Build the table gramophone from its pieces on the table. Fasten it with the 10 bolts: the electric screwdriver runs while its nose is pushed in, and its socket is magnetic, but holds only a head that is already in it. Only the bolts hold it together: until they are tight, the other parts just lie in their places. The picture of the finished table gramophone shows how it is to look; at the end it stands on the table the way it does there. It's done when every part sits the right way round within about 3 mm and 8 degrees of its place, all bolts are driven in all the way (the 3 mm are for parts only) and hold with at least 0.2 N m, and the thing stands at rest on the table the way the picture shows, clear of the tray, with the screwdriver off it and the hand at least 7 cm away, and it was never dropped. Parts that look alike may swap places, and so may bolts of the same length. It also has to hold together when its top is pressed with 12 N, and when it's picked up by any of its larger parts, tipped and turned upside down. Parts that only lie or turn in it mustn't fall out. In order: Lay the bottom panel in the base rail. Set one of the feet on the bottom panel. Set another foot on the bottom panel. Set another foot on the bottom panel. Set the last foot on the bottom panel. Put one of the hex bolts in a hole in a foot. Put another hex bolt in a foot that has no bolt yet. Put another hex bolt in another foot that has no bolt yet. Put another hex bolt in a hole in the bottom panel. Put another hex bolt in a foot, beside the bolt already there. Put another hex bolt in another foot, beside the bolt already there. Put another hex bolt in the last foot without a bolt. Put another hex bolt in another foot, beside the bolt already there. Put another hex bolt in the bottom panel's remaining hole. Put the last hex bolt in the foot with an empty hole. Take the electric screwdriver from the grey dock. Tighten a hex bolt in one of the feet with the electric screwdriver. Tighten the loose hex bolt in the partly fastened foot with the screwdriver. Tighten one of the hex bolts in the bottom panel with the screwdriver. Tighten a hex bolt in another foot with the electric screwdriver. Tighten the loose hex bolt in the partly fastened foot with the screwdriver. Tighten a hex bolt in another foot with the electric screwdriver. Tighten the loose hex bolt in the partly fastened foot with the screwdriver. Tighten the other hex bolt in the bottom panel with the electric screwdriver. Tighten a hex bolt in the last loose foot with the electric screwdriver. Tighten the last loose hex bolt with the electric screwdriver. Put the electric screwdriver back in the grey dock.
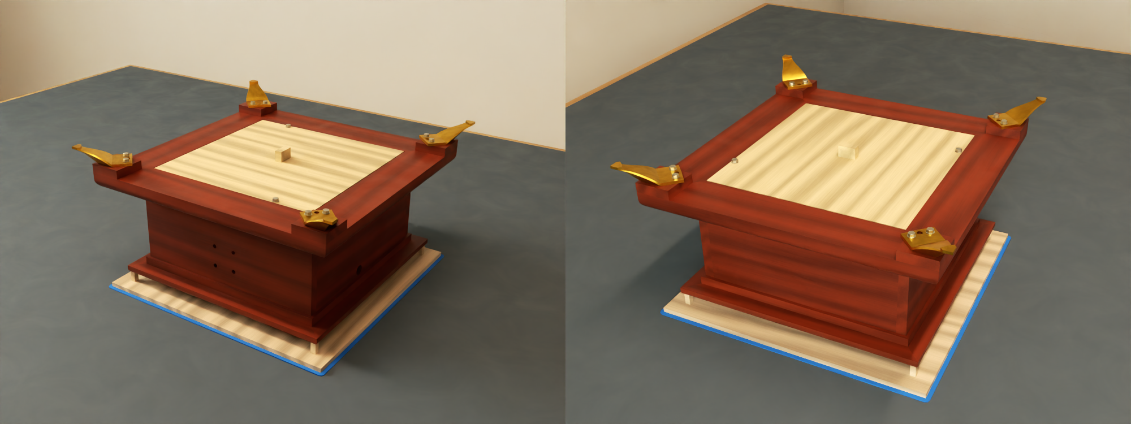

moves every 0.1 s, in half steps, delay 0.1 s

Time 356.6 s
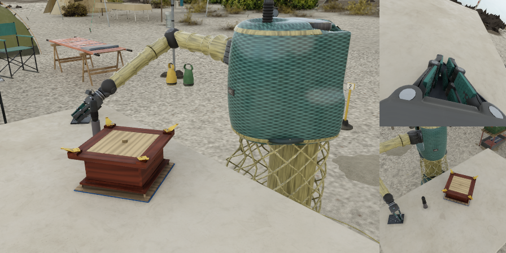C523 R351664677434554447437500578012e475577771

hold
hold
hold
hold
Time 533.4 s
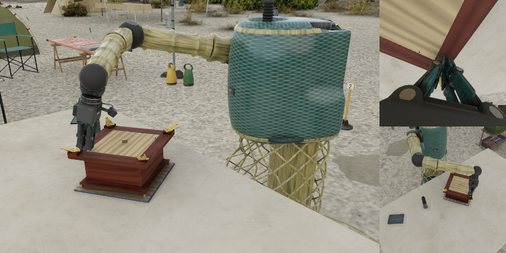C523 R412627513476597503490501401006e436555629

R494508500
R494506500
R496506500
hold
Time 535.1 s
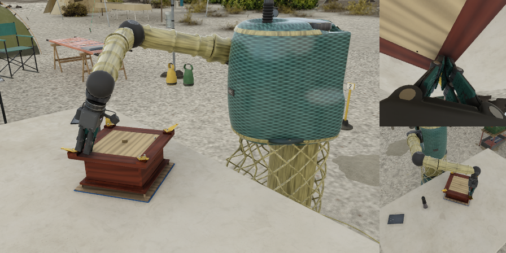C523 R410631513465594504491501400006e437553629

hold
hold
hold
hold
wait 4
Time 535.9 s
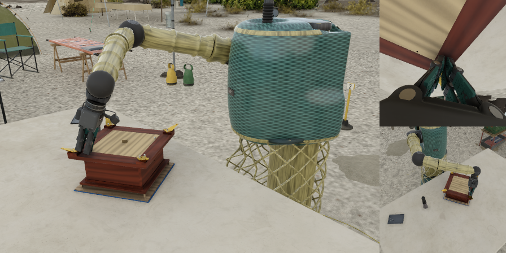C523 R410631513465594504491501400006e437553629

hold
hold
hold
hold
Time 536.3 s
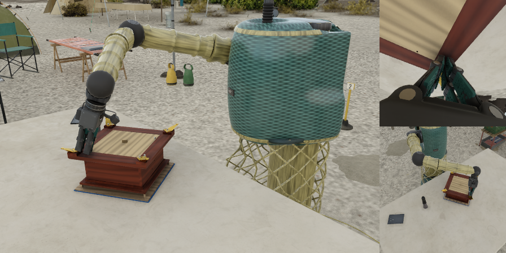C523 R410631513465594504491501400006e437553629

hold
hold
hold
hold
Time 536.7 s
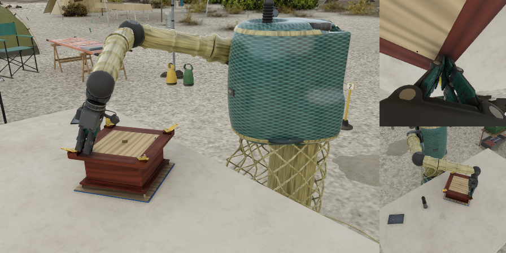C523 R410631513465594504491501400006e437553629

hold
hold
hold
hold
hold
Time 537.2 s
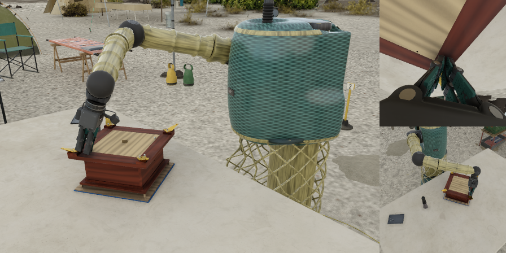C523 R410631513465594504491501400006e437553629

hold
hold
hold
hold
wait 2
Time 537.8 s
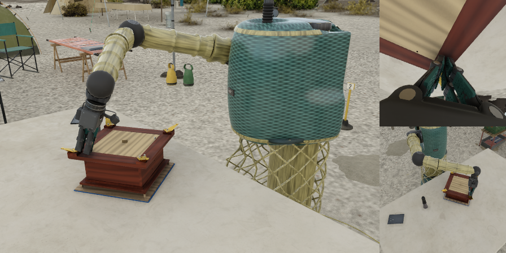C523 R410631513465594504491501400006e437553629

hold
hold
hold
hold
hold
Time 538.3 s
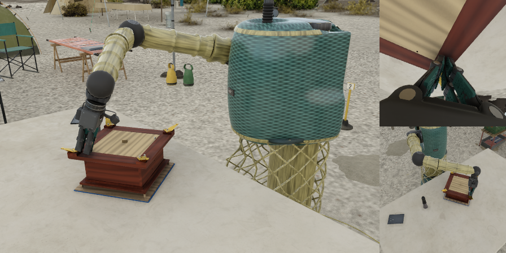C523 R410631513465594504491501400006e437553629

hold
hold
hold
hold
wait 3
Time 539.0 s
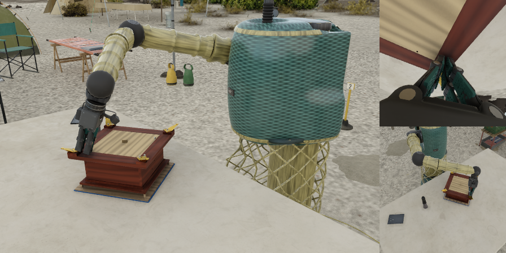C523 R410631513465594504491501400006e437553629

hold
hold
hold
hold
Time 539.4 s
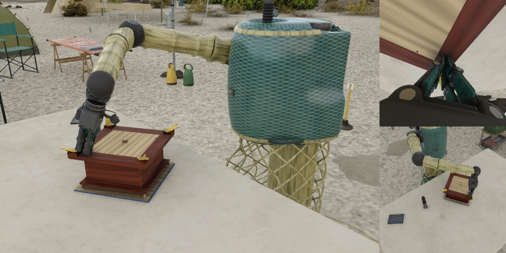C523 R410631513465594504491501400006e437553629

hold
hold
hold
hold
hold
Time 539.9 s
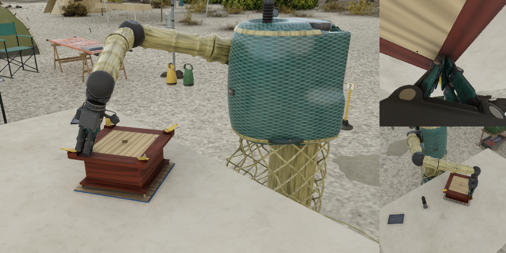C523 R410631513465594504491501400006e437553629

R502502498500500498514
R502502498500500498506
hold
R498498500
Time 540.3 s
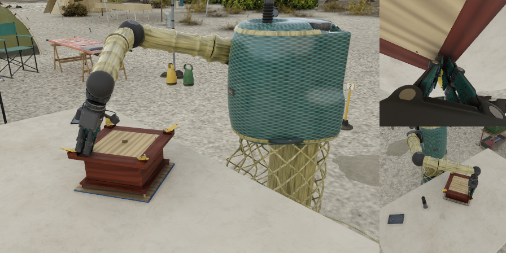C523 R411631513466594504491501400013e437554628

hold
hold
hold
hold
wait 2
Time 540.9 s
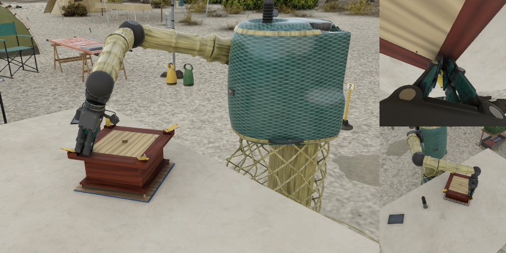C523 R410631513466594504491501400012e437554628

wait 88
R500488500e498498502
R500472502500502500500
R498454508500506500500e502480506
R495444518500514498500
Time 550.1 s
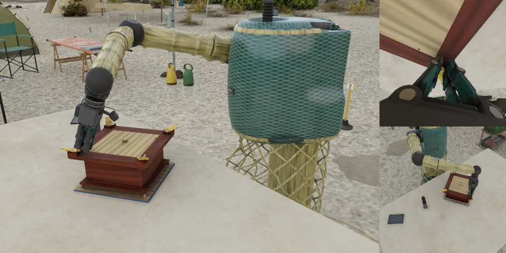C523 R410627513466594504489501401012e437552629

R486446537500528494500
R479458557498542492500e492482536
R472472575497552490500
R467486586495560488500e483500561
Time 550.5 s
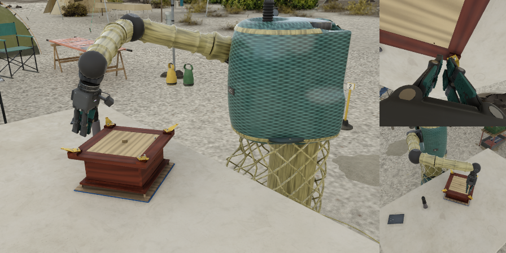C523 R407616523472595510466500406012e436547634

R467490592495566488500
R465492594493566488500e482508577
R467490596491566489500
R469494597491566489500e485508589
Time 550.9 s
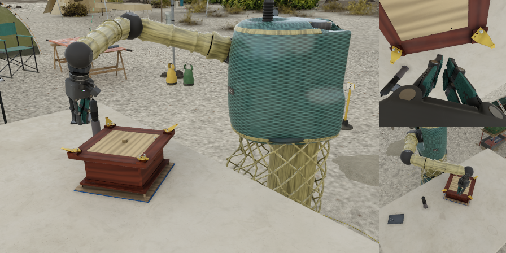C523 R400614543487598514427500432012e433547649

R471492595490566491500
R473496593488564493500e493506598
R471494595488564495500
R471494599488566495500e502506606
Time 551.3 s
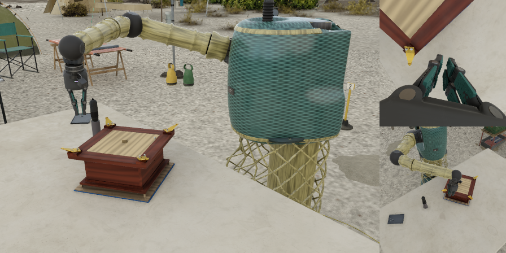C523 R394613563498600509403500475012e431548670

R469492600486566497500
R471492601486564499500e514506613
R473490599488564503500
R473490595488564503500e523502603
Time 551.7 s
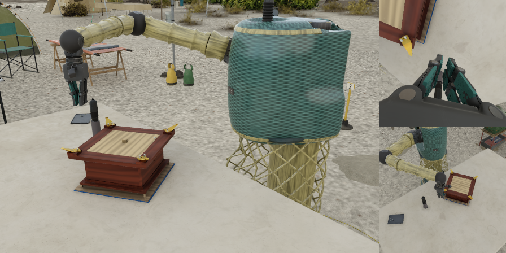C523 R388611585500600499403501523012e433549694

R473490595488564505500
R475494595490564505500e531504598
R475496597490564507500
R475498597491564510500e537504588
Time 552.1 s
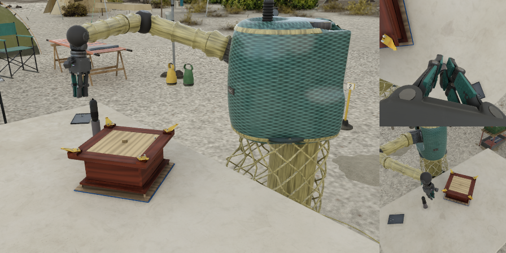C523 R383610606493599491425501566012e439549716

R477496593493564512500
R477496591493566512500e536502572
R475502589495566512500
R475510589497564512500e531506554
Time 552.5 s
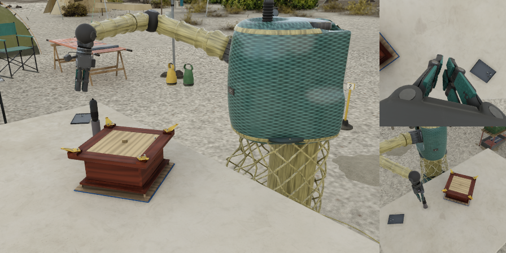C523 R378609627480598492465501594012e448549733

R473520587499564514500
R475532589499564514500
R475542589501564514500e518516533
R476550585503562512500
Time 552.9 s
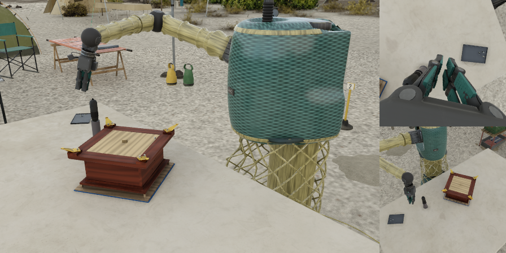C523 R372615646469595503512501599012e455551744

R474556581505562512500e503520512
R476556579507560510500
R476556581507560510500
R474554583509560511500e492520498
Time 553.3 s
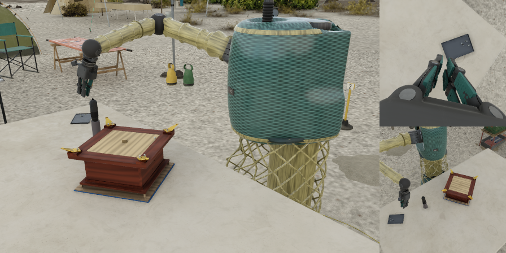C523 R367627664467592521555501584012e456555748

R474556583512560509500
R474558579512558509500
R472560579512560507500e481524479
R472560581512560507500
